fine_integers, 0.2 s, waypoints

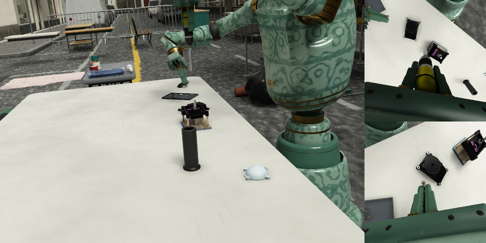R 467 -196 100, -16 57 -80, 40 78 48, 3. L 467 12 338, 0 0 -100, -34 94 0, 31. Base. Camera 680 1366 428, -11 -95 -31, -99 14 -8
46662,-19570,9988,-4976,-27062,-8162,281,46689,1197,33792,-5403,30926,47,3118,0,0,0

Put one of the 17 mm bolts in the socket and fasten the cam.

47101,-16435,11394,-6966,-24655,-9427,0,46688,1203,33872,-5404,30927,45,2118,0,-1,0
